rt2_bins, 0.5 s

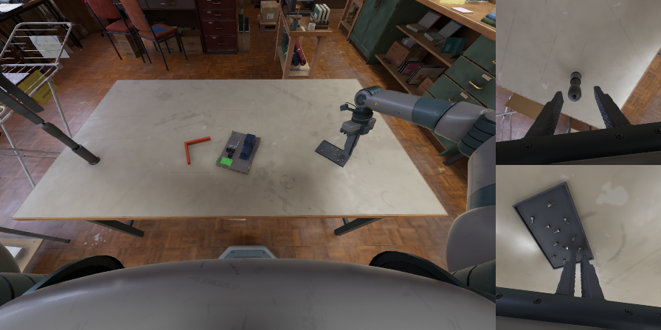R 602 -477 29, -26 -9 -96, 34 -94 0, 10. L 584 710 279, 0 -2 -100, -83 -57 1, 61. Base. Head -1 56. Camera 126 1 652, 55 -1 -84, -1 -100 0

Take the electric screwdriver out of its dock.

0 128 128 128 128 128 128 236 127 137 128 128 128 128 133 128 128 128 128 128
